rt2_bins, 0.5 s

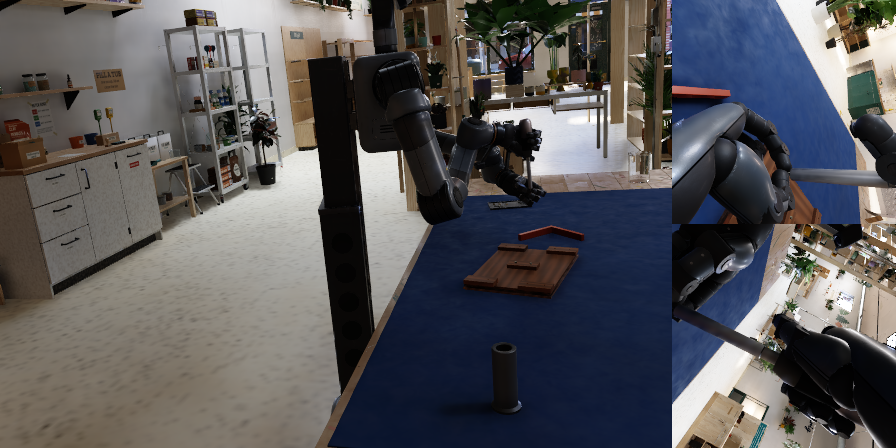R 475 42 287, 89 -39 -25, 40 92 -2, 0, tips 66 96 78, 24 34 80, 6 29 70, -12 26 65. L 429 56 158, -14 -99 2, -84 13 53, 0, tips 17 -41 107, 24 -51 108, 6 -44 68, -13 -42 61. Base. Camera 38 -1691 576, -10 96 -25, 99 7 -11

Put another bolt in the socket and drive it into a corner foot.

0 125 125 127 129 127 113 255 128 128 128 128 128 128 128 128 128 128 128 128 128 128 128 128 128 128 255 128 128 128 128 128 128 128 128 128 128 128 128 128 128 128
